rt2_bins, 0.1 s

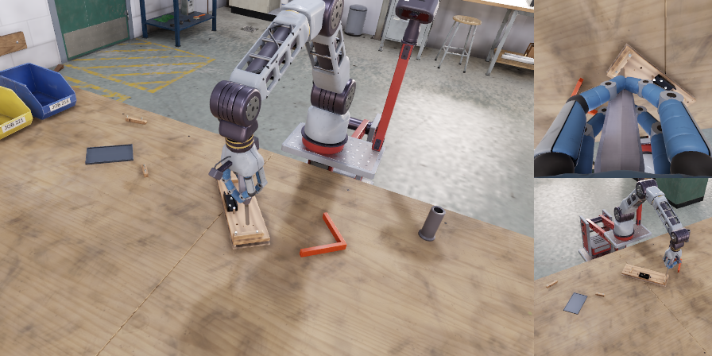R 911 -31 186, -18 5 -98, -23 -97 -1, 0, tips 21 -2 144, 18 7 145, -18 4 145, -18 -6 144. Base. Camera 1562 265 764, -75 -28 -59, -42 91 9

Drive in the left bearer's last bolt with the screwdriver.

0 127 125 129 124 120 107 255 128 128 128 128 128 128 128 128 128 128 128 128 128 128 128
